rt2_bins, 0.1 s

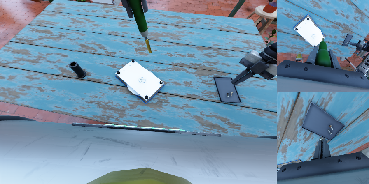R 376 -416 842, -21 21 -96, -71 -71 0, 3. L 436 31 1080, -7 -34 -94, 2 -94 34, 34. Base. Head 4 64. Camera 102 4 1235, 44 3 -90, 7 -100 0

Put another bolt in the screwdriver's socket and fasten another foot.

0 129 130 128 126 126 120 255 128 128 128 128 128 128 255 128 128 128 128 128
